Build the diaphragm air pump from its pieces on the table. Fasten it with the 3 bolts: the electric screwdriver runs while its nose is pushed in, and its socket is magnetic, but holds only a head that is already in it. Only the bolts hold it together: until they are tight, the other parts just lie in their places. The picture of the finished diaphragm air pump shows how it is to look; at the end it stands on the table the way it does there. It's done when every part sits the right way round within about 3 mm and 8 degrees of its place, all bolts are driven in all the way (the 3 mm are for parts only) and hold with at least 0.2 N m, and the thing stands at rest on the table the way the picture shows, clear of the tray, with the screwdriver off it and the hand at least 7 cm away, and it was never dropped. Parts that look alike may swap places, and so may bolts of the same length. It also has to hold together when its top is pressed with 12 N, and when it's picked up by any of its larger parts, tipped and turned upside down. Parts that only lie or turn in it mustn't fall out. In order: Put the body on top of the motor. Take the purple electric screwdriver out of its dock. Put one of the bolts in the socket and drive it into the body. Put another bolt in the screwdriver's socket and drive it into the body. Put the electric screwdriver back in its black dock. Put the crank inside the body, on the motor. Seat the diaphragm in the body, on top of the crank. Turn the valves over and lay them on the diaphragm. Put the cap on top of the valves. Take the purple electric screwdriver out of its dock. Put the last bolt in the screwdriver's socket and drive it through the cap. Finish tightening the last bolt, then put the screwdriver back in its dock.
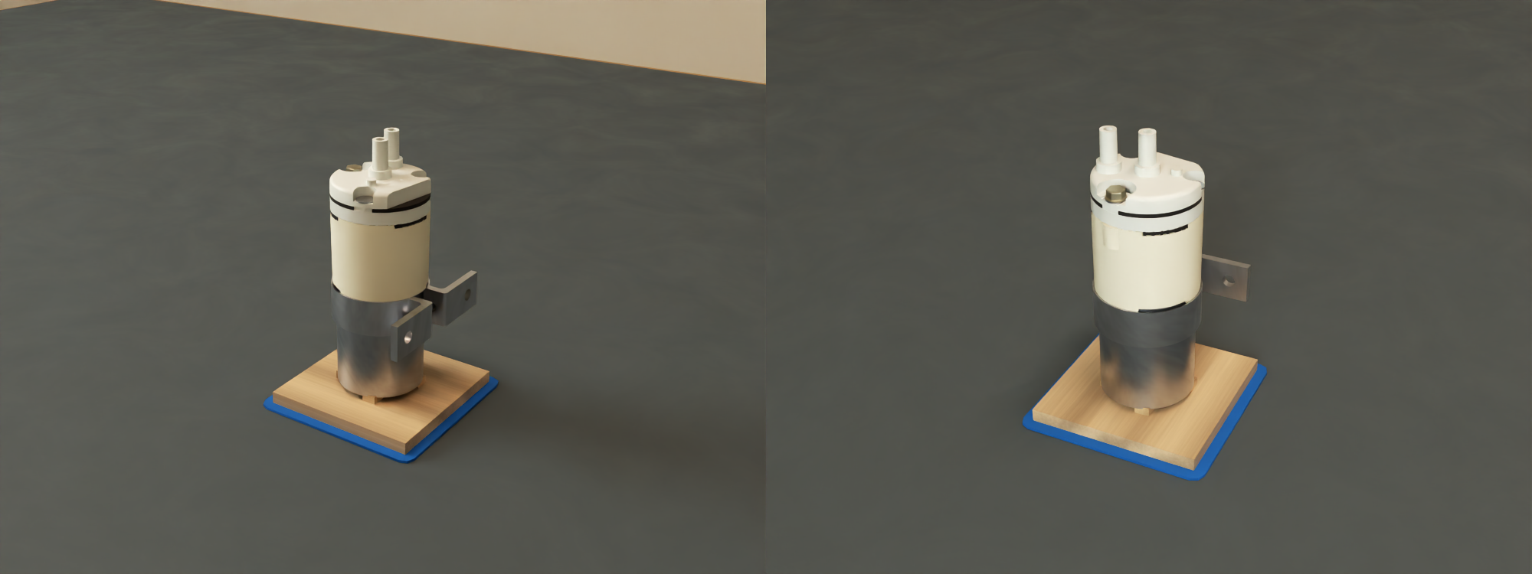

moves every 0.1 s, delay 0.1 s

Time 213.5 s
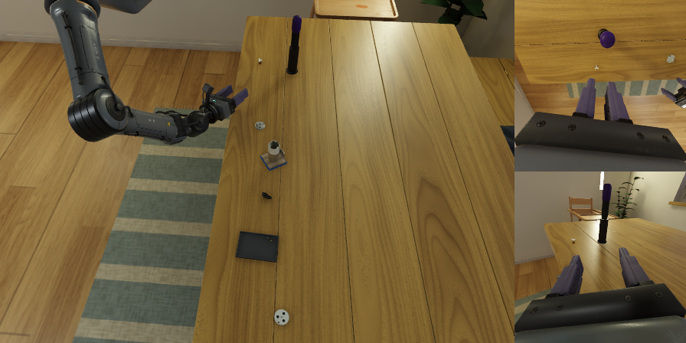C554 R485700479561508579577474442060e413635385 L523650548497600498464497407019e505563617

L473540509499528501500
L478543508499524501500
L483547507499519501500
L487550506499514500500e509534502
L489550505499511500500e508539502
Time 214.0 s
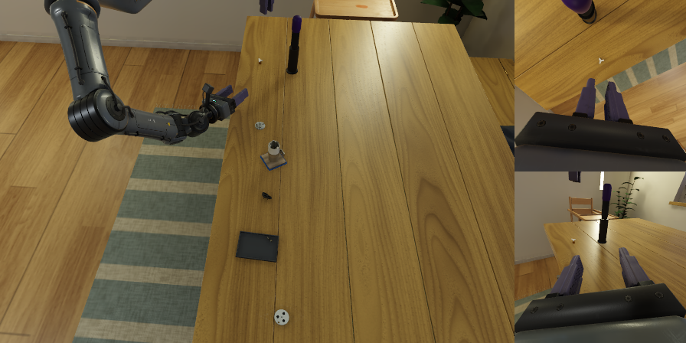C554 R485700479561508579577474442060e413635385 L510675553495600498427495432019e507575621

L490550505499510500500e504539503
L490549506499509500500e502538503
L490546505499507500500e501535502
Re500499501 L492544503499506500500
L493541502500504500500e503523494
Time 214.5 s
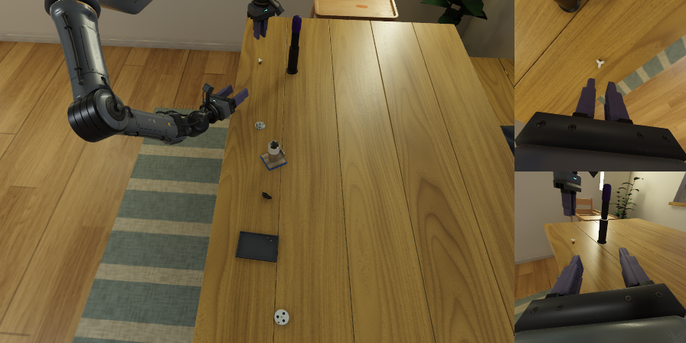C554 R485700479561508579577474442060e413635385 L505702555494600498416493446019e510596621

L497536500
L498531501499501500500
L500520500
L501510500
hold
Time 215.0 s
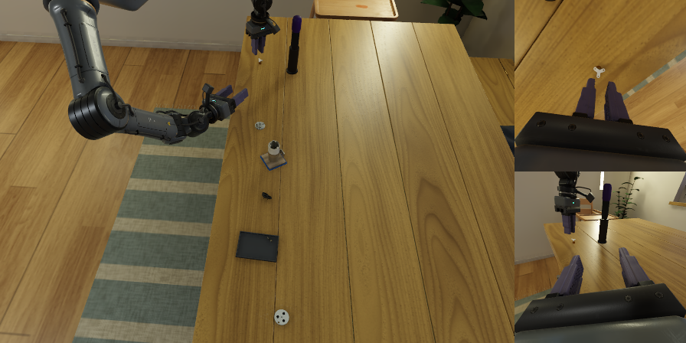C554 R485700479561508579577474442060e413634386 L503718555493600497414493449019e512605618

hold
hold
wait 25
L500503500500499500500
L500507501
L500509501500499500500
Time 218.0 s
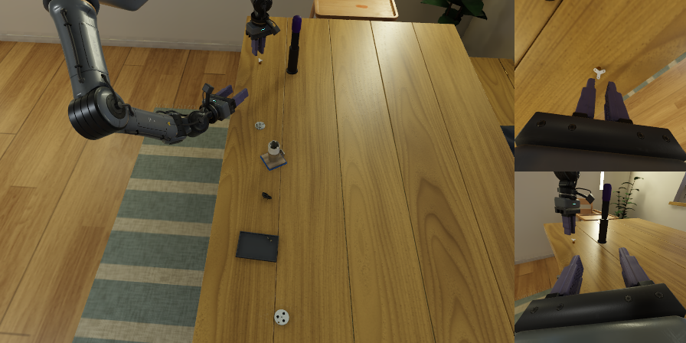C554 R485700479561508579577474442060e413634386 L503719556494600497415493448019e512606618

L500510502501499500500
L500510502501499500500
L501509501500498500500
L500507501
hold
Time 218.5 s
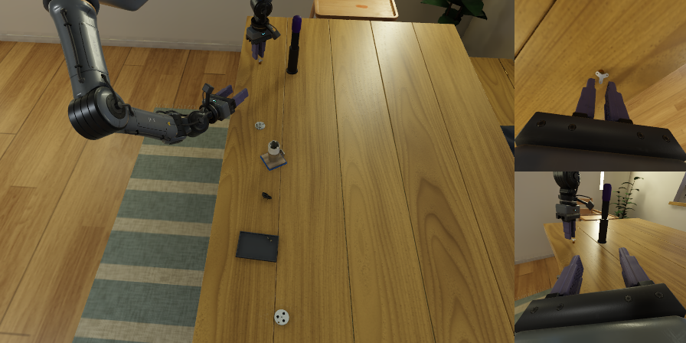C554 R485700479561508579577474442060e413634386 L504724556494600498416493446019e512609616

hold
hold
Le493509507
L500500500500500500497
hold
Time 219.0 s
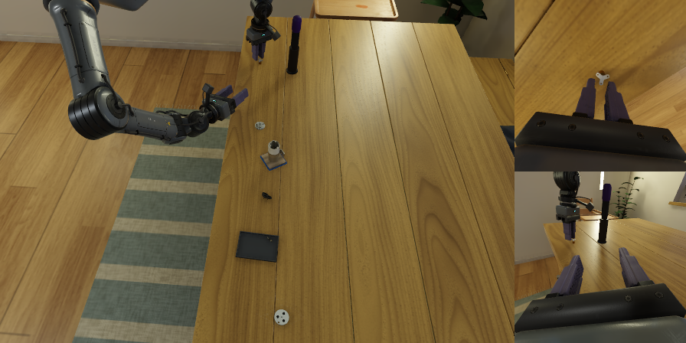C554 R485700479561508579577474442060e413634386 L504725556494600498416493446019e511611618

hold
hold
L500500500500500500497
hold
L500500500500500500497
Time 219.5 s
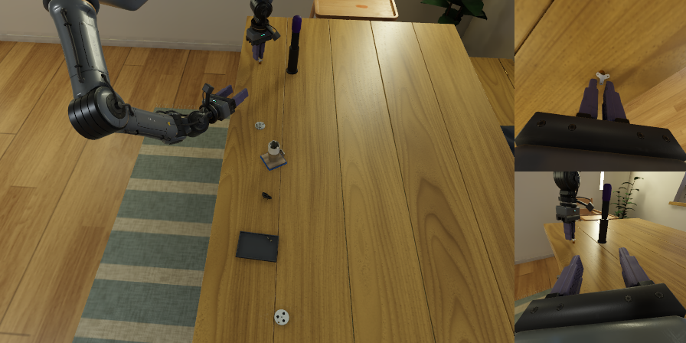C554 R485700479561508579577474442060e413634386 L504725557494600498416493446013e510612618

hold
L500500500500500500497
hold
L500500500500500500497
hold
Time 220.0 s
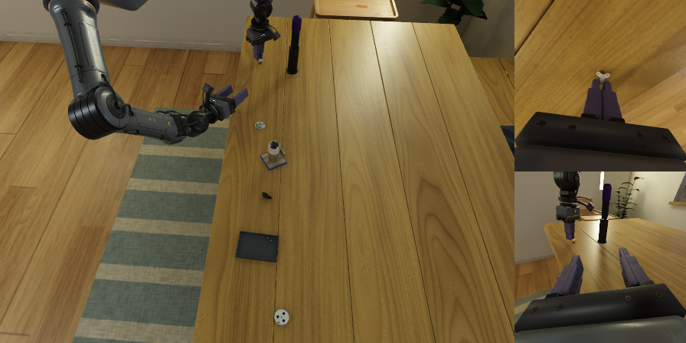C554 R485700479561508579577474442060e413634386 L504725556494600498416494446005e510612618

hold
L500500500500500500507
hold
hold
hold
hold
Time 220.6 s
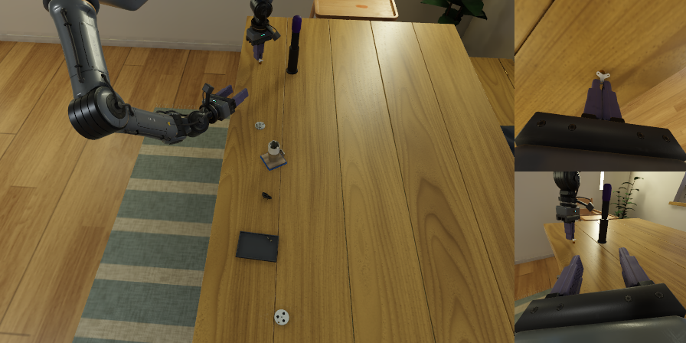C554 R485700479561508579577474442060e413634386 L504725557494600498416494446005e510612618

L500500500500500500507
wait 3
L500493500
L500482499
L501474500
L500473501
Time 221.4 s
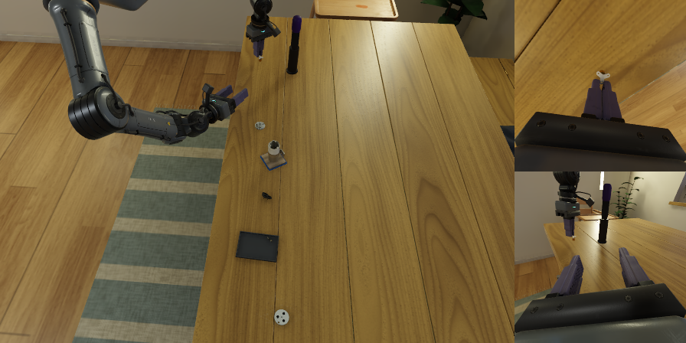C554 R485700479561508579577474442060e413634386 L504720556494600497416494446005e510610619

L499473501
L499472499
L499478499
L500490499
hold
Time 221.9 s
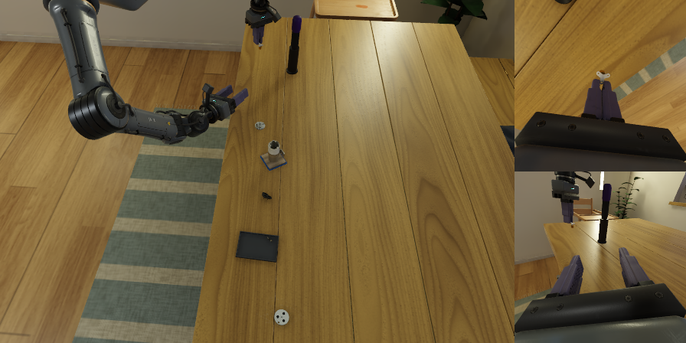C554 R485700479561508579577474442060e413634386 L503706556494600498416494446005e508604623

L500500500
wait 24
L500495500
L500481500
L500470500
L499467501
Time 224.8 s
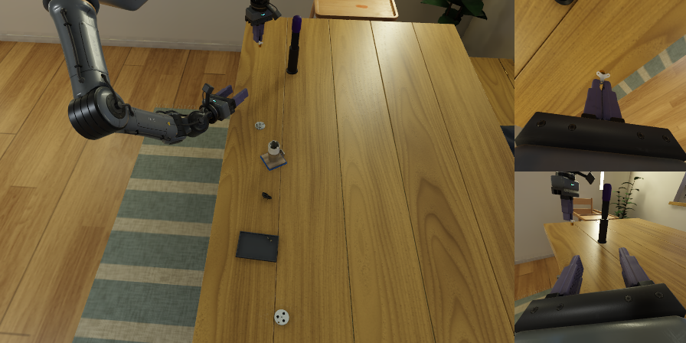C554 R485700479561508579577474442060e413634386 L503702556494600498416494446005e508602624

L498472501
L499485501
hold
hold
hold
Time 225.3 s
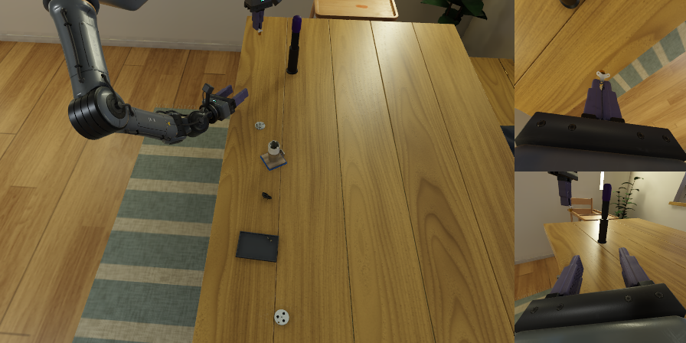C554 R485700479561508579577474442060e413634386 L503691557494600498416494446005e506598627

B500498498
B501489490
B501474477
B501459464
B501449457
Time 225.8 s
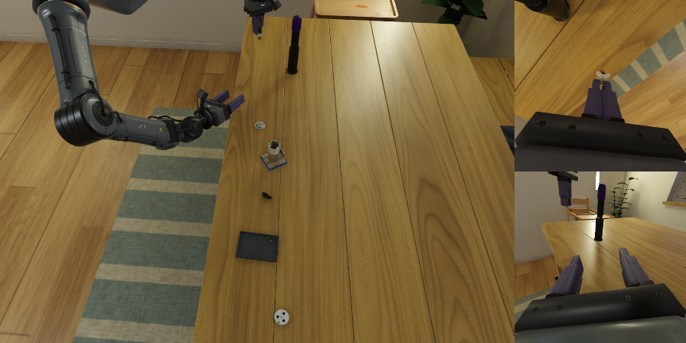C554 R481700469565507576575474439060e407634381 L502691545494600498414493450005e507598619

B501447455
B501451457
B501461465
B501475478
hold
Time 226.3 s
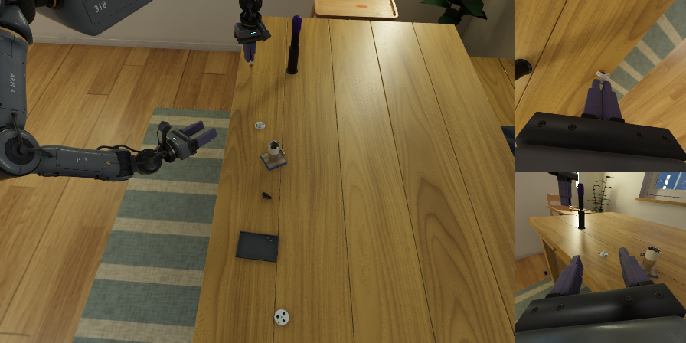C554 R461700434576508565564474428060e374634359 L494691506493600499407493464005e511598577

hold
hold
hold
hold
hold
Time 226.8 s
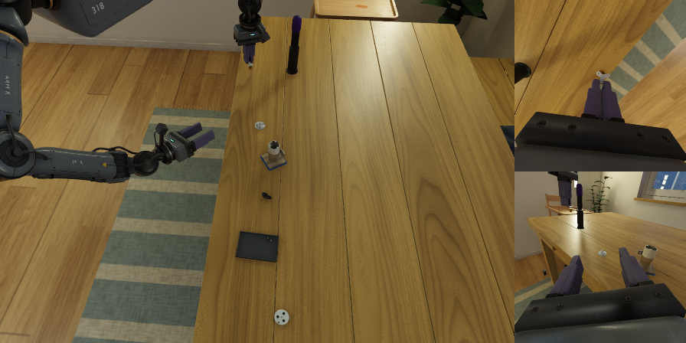C554 R461700434576508565564474428060e371634358 L494691506493600499407494464005e511598574

hold
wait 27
R501500500 L500500498500499500500
R503501500500502500500 L502500492500493500500
R506501499501505501500 L504499484501486499500
R509503499502507501500 L506499475502479499500
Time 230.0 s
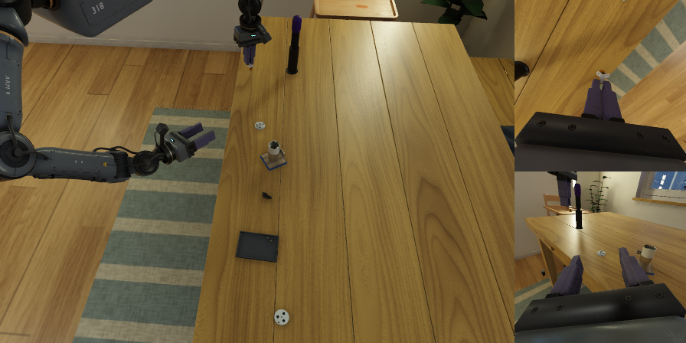C554 R462700433577508563562474426060e371635358 L494691503494600499410494457005e512598572

R511503499502509501500 L507500467502473499500e517496461
R513503499501510501500e501512507 L507501465502471499500e516492458
R512503499501510501500 L508500465502471499500
R512502498502509500500 L507501465501471498500e510490459
R511504499502509501500 L506502465501471498500
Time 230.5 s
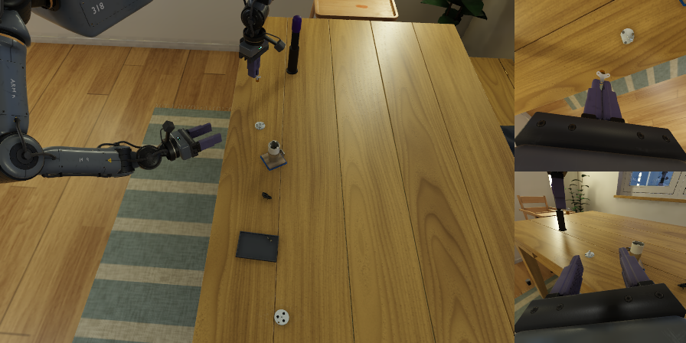C554 R468701433587507549549478416060e372640361 L498691485496600500443498418005e520597552

R511502499502510501500 L509499465501471498500
R511502499502510500500 L509500465501471498500e503499464
R511503499502510500500 L508500464500471498500e501491461
R511504499502509501500e504512512 L508499464500470498500
R512503498502509501500 L508501464500470498500e497500465
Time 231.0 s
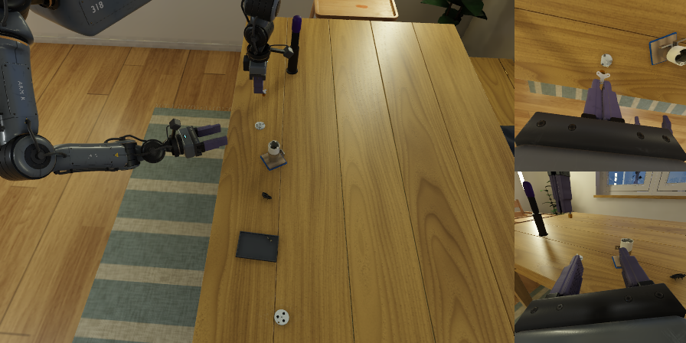C554 R474703432594506533533482408060e373647367 L503691465500600501496501400005e522593530

R510504498502510500500e503516511 L505503466500471498500
R511501498503510500500 L508499464500471497500e494493464
R511503500503509500500 L508500467501471498500
R513502499502510500500 L509497465499471498500e491497468
R513504500502510500500e507512520 L507500466499471498500e489495467
